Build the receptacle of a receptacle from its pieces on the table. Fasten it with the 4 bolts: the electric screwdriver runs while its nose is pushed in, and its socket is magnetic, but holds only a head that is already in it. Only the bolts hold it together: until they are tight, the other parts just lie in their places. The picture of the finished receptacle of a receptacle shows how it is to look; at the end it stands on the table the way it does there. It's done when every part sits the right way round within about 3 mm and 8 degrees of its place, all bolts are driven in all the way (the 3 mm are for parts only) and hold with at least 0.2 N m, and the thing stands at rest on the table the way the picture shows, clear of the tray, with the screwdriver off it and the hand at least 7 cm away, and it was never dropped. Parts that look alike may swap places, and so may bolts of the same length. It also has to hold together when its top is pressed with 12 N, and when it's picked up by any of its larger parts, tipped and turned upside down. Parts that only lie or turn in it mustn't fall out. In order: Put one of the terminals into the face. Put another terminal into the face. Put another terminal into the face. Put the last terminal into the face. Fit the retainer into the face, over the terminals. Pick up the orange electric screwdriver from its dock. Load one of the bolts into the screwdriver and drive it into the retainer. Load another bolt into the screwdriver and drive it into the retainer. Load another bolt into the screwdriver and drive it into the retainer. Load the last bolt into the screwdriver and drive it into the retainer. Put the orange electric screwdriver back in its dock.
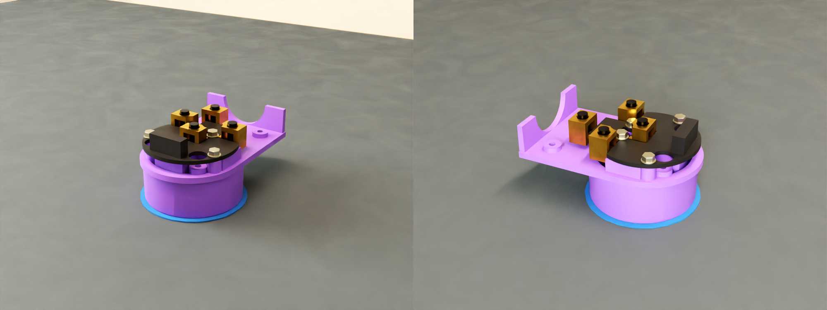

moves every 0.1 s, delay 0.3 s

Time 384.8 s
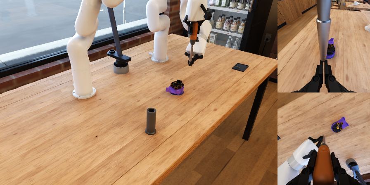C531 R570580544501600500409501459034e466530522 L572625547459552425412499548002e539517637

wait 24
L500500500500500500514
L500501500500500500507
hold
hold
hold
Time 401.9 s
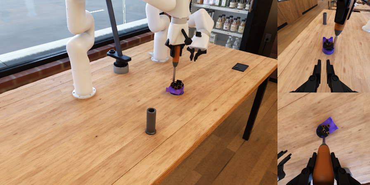C531 R547606532500600499409500459035e444520520 L577621555459551425412499548013e536517641

R499507500
hold
hold
hold
R499507500
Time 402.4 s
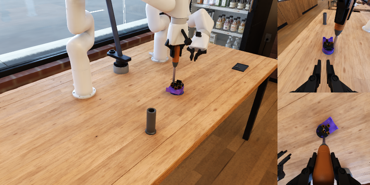C531 R547606532500600500409500459035e443520520 L577621555459551425412499548013e536517641

hold
hold
hold
R499507500
hold
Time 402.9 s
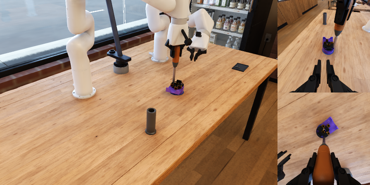C531 R547607532500600500409500459035e444520520 L577621555459551425412499548013e536517641

hold
hold
R499507500
hold
hold
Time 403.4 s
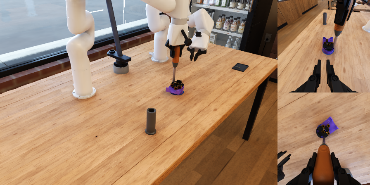C531 R547607532501600500409500459035e444520520 L577621555459551425412499548013e536517641

hold
hold
hold
hold
hold
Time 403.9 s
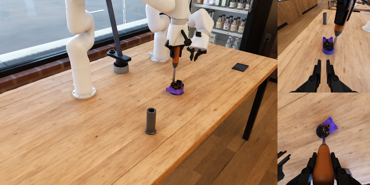C531 R547607532501600500409500459035e444520520 L577621555459551425412499548013e536517641

hold
hold
hold
hold
hold
R499507500
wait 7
R499508500
hold
hold
hold
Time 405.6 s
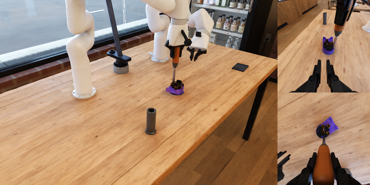C531 R547607532501600500409500459035e444520520 L577621555459551425412499548013e536517641

hold
hold
hold
hold
hold
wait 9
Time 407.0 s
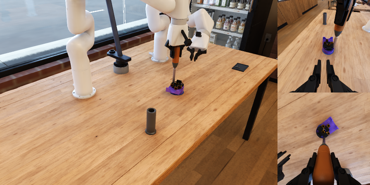C531 R547607532500600500409500459035e444520520 L577621555459551425412499548013e536517641

hold
R499507500 L503501501501500499500
R499506500 L508502503503500497500
R499503500 L517504508506500495496
R499499500 L527507513510501492500
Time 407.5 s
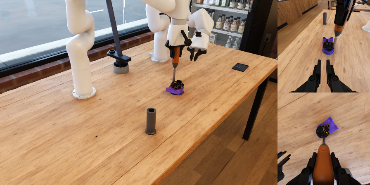C531 R547607532500600500409500459035e444520520 L577621555459551425412499548013e536517641

R499494500 L537509518513501490500
R499490500 L543510520515501488500
R500481500 L545511522516502487500
R501471500 L546511522517502487500
R501471500 L546512522517502487500
